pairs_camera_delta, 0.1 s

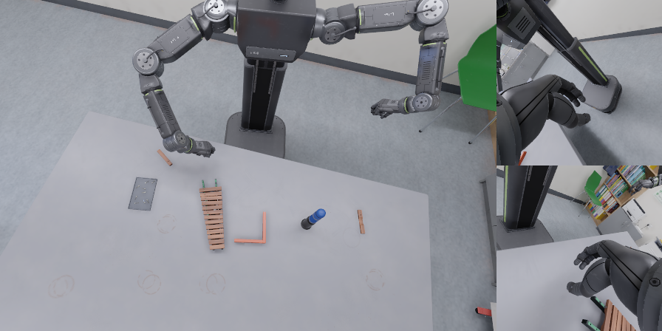R -197 -57 1165, -5 39 92, 96 -25 15, 33, tips 12 17 104, 20 62 105, 5 63 105, -8 34 55, -18 33 50. L 564 -221 1117, -4 40 91, 79 57 -22, 21, tips 12 -22 105, 20 -56 105, 5 -56 105, -8 -34 56, -18 -33 50. Base. Camera 1137, 5 -40 -92

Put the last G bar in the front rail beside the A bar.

R: position x=+0 y=+1 z=+0 grip=-1 thumb thumb_x=+0 thumb_y=+0 thumb_z=+0 index index_x=+0 index_y=+0 index_z=+0 middle middle_x=+0 middle_y=+0 middle_z=+0 ring ring_x=+0 ring_y=+0 ring_z=+0 little little_x=+0 little_y=+0 little_z=-1 | L: position x=+0 y=+0 z=+0 rotation rx=+0.1 ry=-0.1 rz=+0.0 grip=-1 thumb thumb_x=+0 thumb_y=+0 thumb_z=+0 middle middle_x=+0 middle_y=+0 middle_z=+0 ring ring_x=+0 ring_y=+0 ring_z=-1 little little_x=+0 little_y=+0 little_z=-1 | base forward=-18 left=-62 turn_left=+4.2
